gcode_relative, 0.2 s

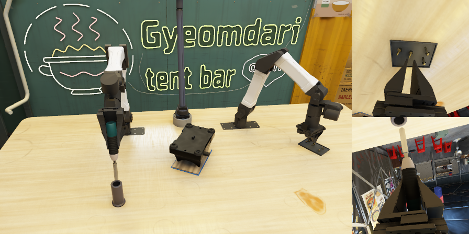R 503 -300 231, 92 1 -39, 0 100 0, 32. L 282 576 38, 5 3 -100, 91 40 6, 15. Camera 1266 -185 761, -86 10 -49, 12 99 1

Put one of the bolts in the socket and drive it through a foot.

T1 G91 G1 X0.0 Y0.0 Z0.0 A0.0 B0.0 C0.0 S21.6
T2 G91 G1 X1.0 Y1.0 Z0.0 A0.3 B-0.1 C-1.1 S14.5
